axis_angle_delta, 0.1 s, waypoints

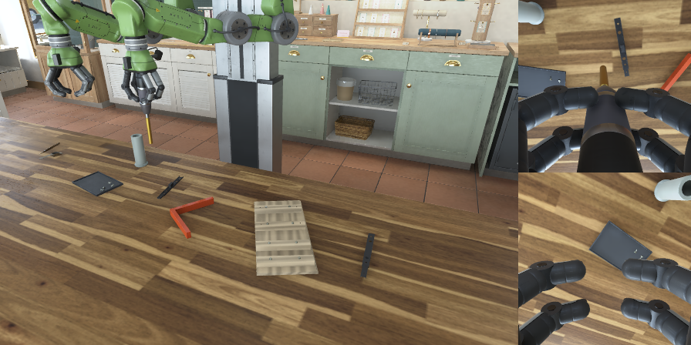R 491 -302 280, 0 0 -100, -42 91 0, 26, tips 18 -21 130, 18 21 131, -18 21 131, -18 -21 130. L 459 -43 281, 1 0 -100, 9 100 0, 11, tips 18 14 130, 18 -13 130, -18 -11 130, -18 13 131. Base. Camera 1270 724 589, -80 -39 -46, -43 90 -1

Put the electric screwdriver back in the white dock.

right position: 0.1 0.0 0.0; rotation: -0.03 -0.51 0.86 0.2; gripper: 2.6; thumb: 0.0 0.0 0.0; index: 0.0 0.0 0.0; middle: 0.0 0.0 0.0; ring: 0.0 0.0 0.0
left position: 0.1 0.0 0.1; rotation: -0.82 -0.58 -0.02 0.6; gripper: 0.0; thumb: -0.1 -0.4 -0.2; index: 0.0 1.0 -0.5; middle: 0.0 0.9 -0.5; ring: 0.3 -1.2 -0.7
base: -4.6 -7.2 0.0
